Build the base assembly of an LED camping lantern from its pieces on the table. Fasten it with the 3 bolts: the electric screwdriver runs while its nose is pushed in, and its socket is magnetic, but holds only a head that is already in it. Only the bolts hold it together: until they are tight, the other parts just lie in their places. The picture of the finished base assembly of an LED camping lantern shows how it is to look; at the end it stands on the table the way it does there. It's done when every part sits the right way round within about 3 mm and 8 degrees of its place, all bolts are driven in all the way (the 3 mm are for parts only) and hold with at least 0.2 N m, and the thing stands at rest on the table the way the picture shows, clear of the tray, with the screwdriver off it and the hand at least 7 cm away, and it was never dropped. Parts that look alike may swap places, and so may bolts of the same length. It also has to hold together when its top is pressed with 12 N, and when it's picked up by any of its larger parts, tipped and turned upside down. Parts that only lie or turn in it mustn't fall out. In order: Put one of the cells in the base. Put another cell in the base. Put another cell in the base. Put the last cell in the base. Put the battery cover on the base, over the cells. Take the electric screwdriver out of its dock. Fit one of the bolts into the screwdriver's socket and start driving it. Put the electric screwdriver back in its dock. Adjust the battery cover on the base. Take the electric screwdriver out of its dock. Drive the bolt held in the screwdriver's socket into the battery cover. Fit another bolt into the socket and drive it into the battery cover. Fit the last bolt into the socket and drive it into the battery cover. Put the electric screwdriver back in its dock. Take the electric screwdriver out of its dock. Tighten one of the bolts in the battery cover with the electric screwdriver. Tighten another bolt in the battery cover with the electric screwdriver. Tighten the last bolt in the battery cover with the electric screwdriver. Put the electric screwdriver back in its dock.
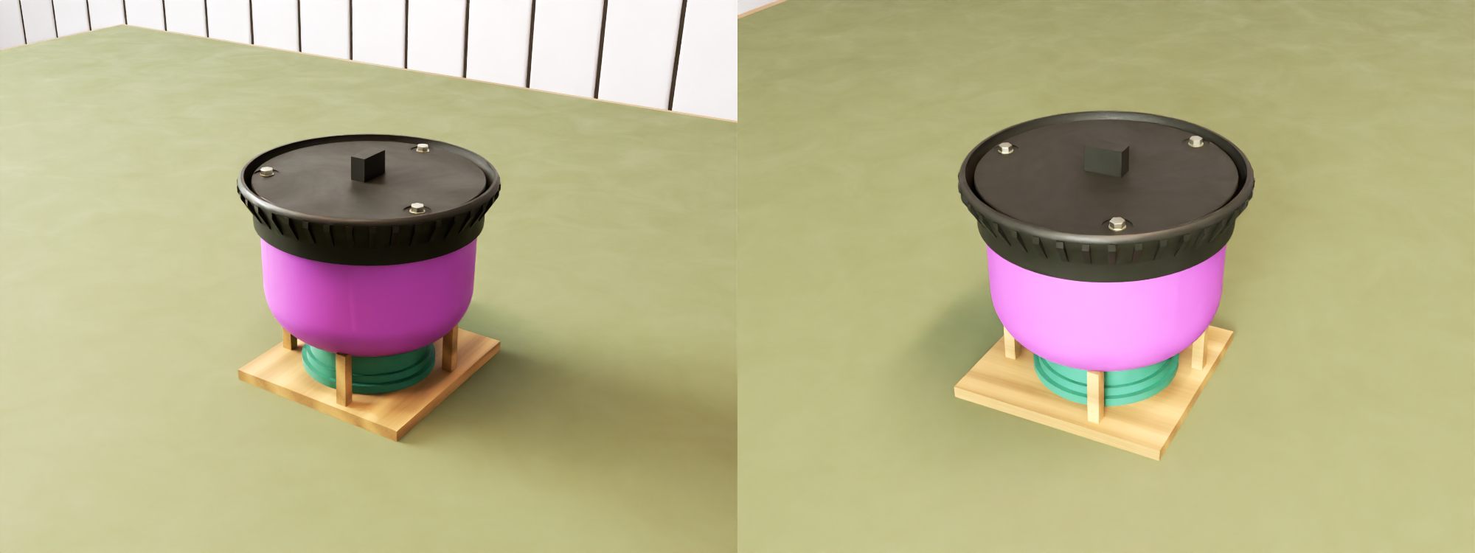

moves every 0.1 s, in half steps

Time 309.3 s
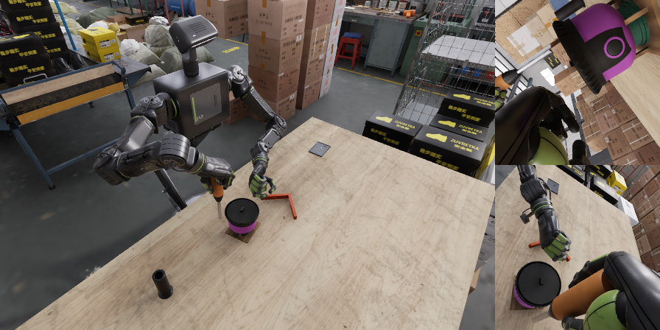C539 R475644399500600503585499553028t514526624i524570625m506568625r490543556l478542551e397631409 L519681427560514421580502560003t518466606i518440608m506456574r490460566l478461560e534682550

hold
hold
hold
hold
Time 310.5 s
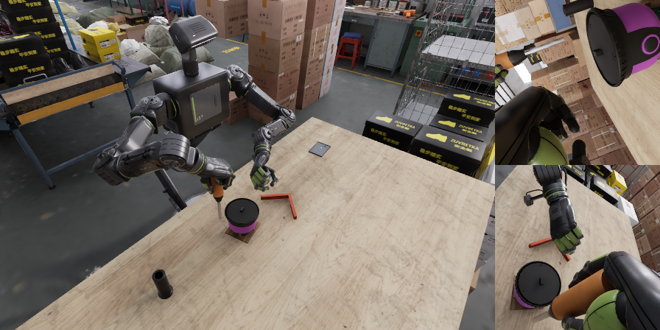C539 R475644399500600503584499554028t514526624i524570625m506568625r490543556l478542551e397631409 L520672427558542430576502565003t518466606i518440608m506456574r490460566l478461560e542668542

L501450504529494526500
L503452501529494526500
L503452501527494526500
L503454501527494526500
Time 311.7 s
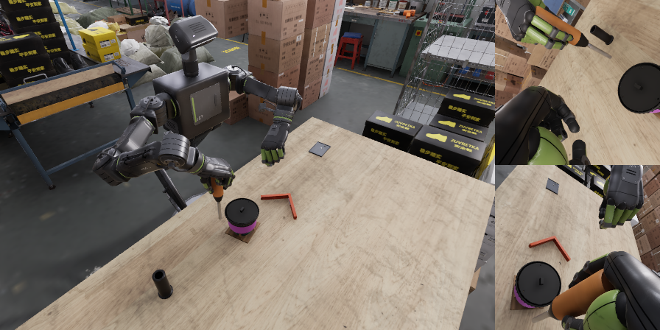C539 R475643399500600503584499553028t514526624i524570625m506568625r490543556l478542551e397631409 L523644428521596480566501575003t518466606i518440608m506456574r490460566l478461560e543633520

Rt503521494 L522466507523494528500
L530478512523494528500
L535490519520490525500
L541500523512478515500
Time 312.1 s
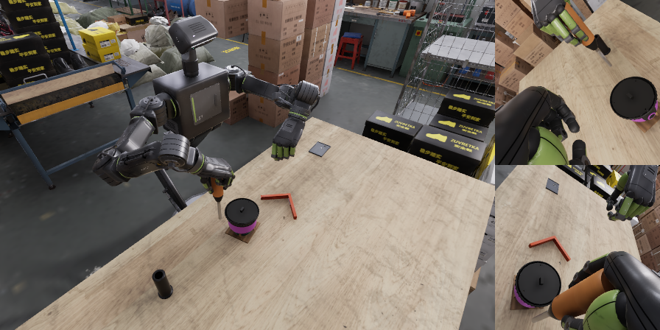C539 R475644399500600503584499553028t515526624i524570625m506568625r490543556l478542551e397631409 L529641431503600497560501580003t518466606i518440608m506456574r490460566l478461560e540627516

L538510522505468507500
Rt501521494 L525526516502462506500
L512542510503462503500
L508548505503462503500
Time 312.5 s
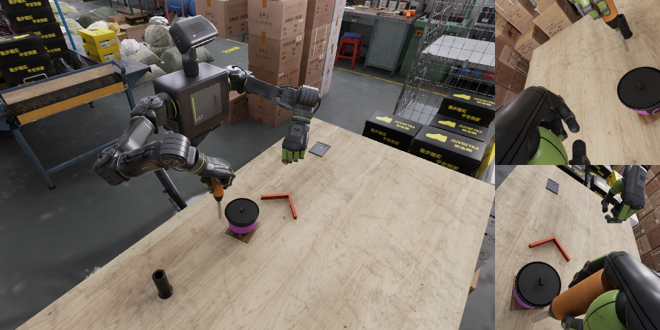C539 R475643399500600502584499554028t514526624i524570625m506568625r490543556l478542551e397631409 L534647434500600499539501592003t518466606i518440608m506456574r490460566l478461560e544632522

L508548504501462504500e513530523
L507548506500464504500
L507546508500464504500
L503544507500462504500
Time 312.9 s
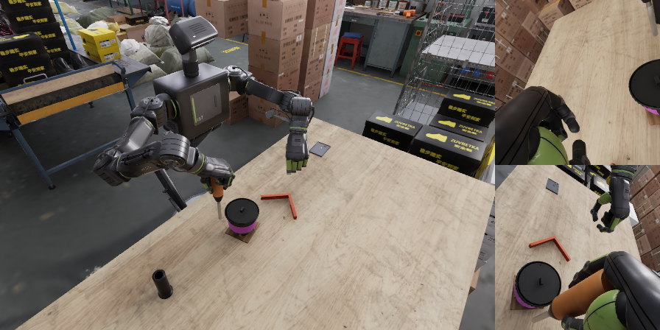C539 R475643399500600503584499553028t514526624i524570625m506568625r490543556l478542551e397631409 L535659434496600500509501600003t518466606i518440608m506456574r490460566l478461560e547639527

L500546506500462504500
L500546506499464503500
L502544506500464504500
L502546506500462504500
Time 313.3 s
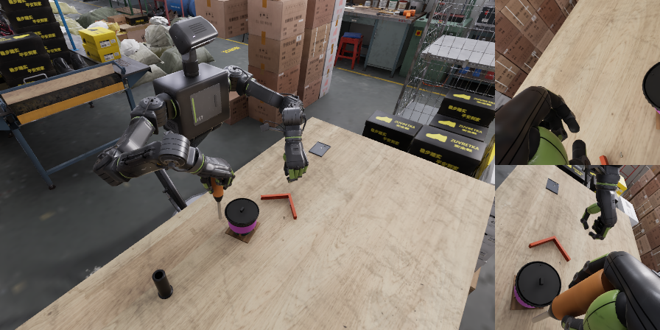C539 R475643399500600503584499554028t514526624i524570625m506568625r490543556l478542551e397631409 L535669435493600498481501598003t518466606i518440608m506456574r490460566l478461560e547646530

L502546506500462504500
L503548507499464503500
L503548507499464503500
L504546505497462503500
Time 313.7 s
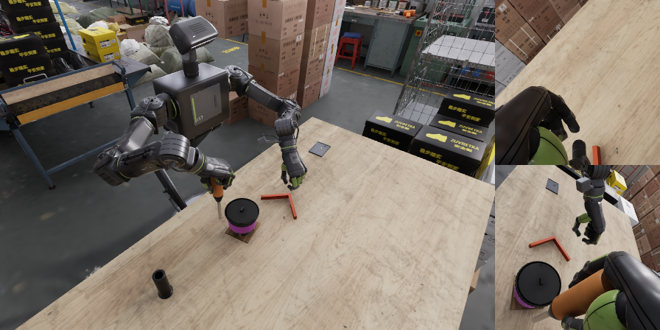C539 R475643399500600503584499553028t514526624i524570625m506568625r490543556l478542551e397631409 L536680435491600495454500589003t518466606i518440608m506456574r490460566l478461560e546652532

L501546502497462503500
L499546503498464505500
Rm500491497 L499546503497464503500
L501546502497462503500e482522492
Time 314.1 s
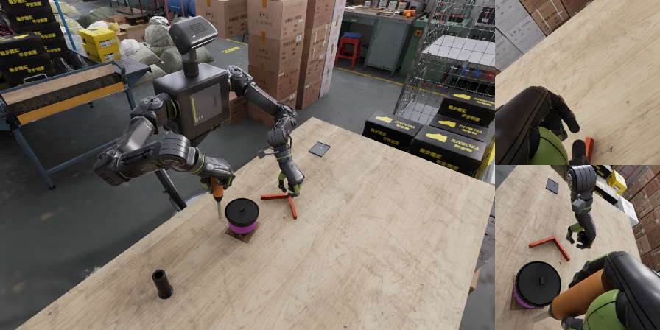C539 R475643399500600503584499553028t514526624i524570625m506568625r490543556l478542551e397631409 L536691435490599491431500573003t518466606i518440608m506456574r490460566l478461560e543659531

L500548504497462503500
L501548504496462501500
L501550504496462501500
L501548504496464501500
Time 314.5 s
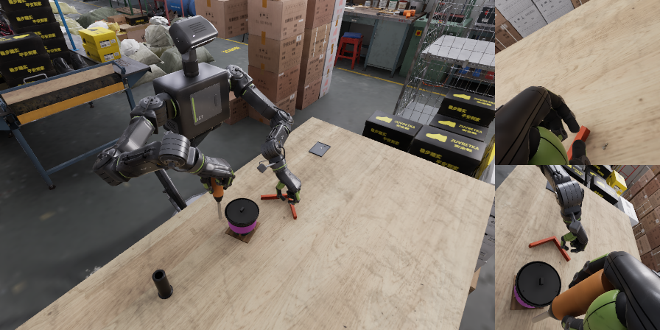C539 R475644399500600503584499554028t514526624i524570625m506568625r490543556l478542551e397631409 L536702435492599485414500550003t518466606i518440608m506456574r490460566l478461560e538665530

L500548504496464501500
L500548506496462501500
L500546506496464501500
L498544505496466501500
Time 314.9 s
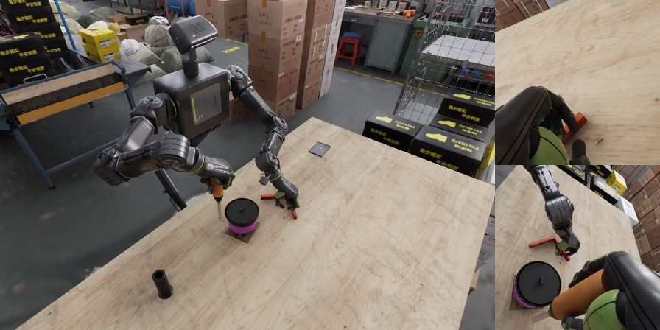C539 R475643399500600503584499553028t514526624i524570625m506568625r490543556l478542551e397631409 L537711435494598482404500528003t518466606i518440608m506456574r490460566l478461560e531671527

L500534504497470499500
L500516504497484499500
hold
hold
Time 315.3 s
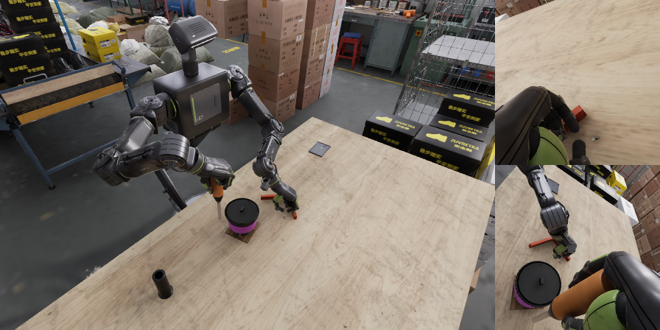C539 R475643399500600503584499553028t514526624i524570625m506568625r490543556l478542551e397631409 L537716436497598479401500515003t518466606i518440608m506456574r490460566l478461560e528674526

hold
hold
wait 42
L497498499
L496502489500496500500
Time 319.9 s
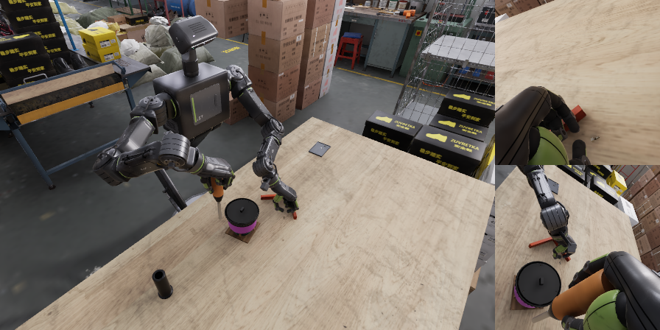C539 R475643399500600503584499554028t514526624i524570625m506568625r490543556l478542551e397631409 L536716435497598479401500515003t518466606i518440608m506456574r490460566l478461560e527674525

L493506481501492502500
L493510481
L495510487498496501500
L498512494
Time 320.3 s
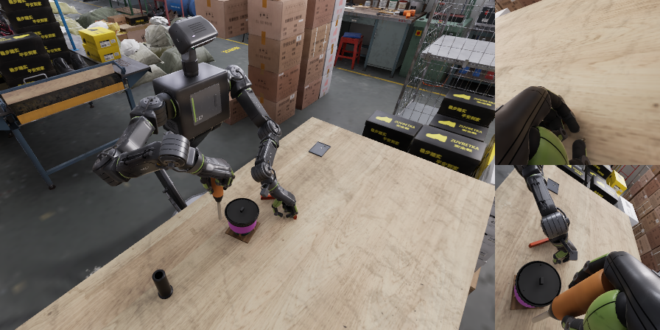C539 R475644399500600503584499553028t514526624i524570625m506568625r490543556l478542551e397631409 L535719431497598479401499511003t518466606i518440608m506456574r490460566l478461560e524673521

L497510499
L499506503
L501504504
hold
hold
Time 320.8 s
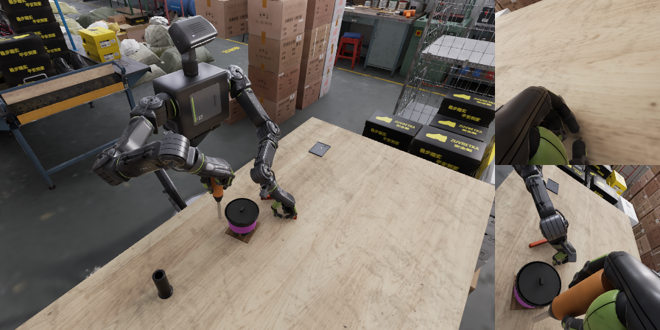C539 R475643399500600503584499553028t514526624i524570625m506568625r490543556l478542551e397631409 L535720431497598479401500510002t518466606i518441608m506457574r490460566l478461560e523673520

Li499499500m500500501e478518500
hold
Li499498500
L502500506
Lm499499501
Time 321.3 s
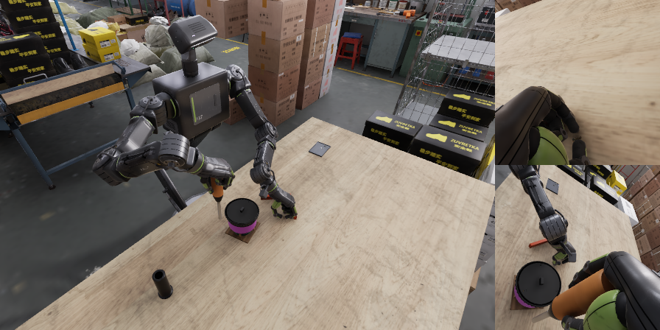C539 R475644399500600503584499553028t514526624i524570625m506568625r490543556l478542551e397630409 L535720431497598479401499511002t518466606i518441607m506457574r490460566l478461560e520676520

hold
L501500504500498500500
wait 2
Li499499501m500500499
hold
Lt500495500i500504501
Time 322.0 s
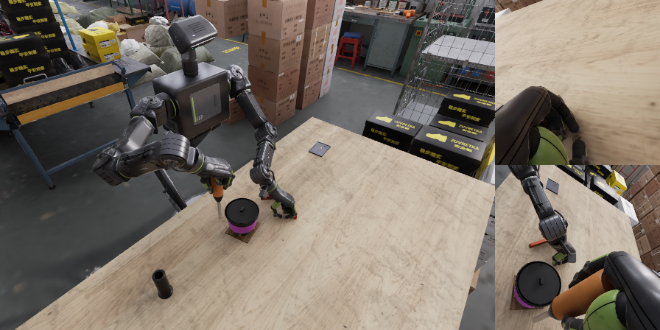C539 R475643399500600503584499554028t514526624i524570625m506568625r490543556l478542551e397630409 L534720430498598479400500510003t518466606i518440608m506456574r490460566l478461560e520676520

Li501505500
Lt500496500i501505500
L501498504i501506499
Lt500499500
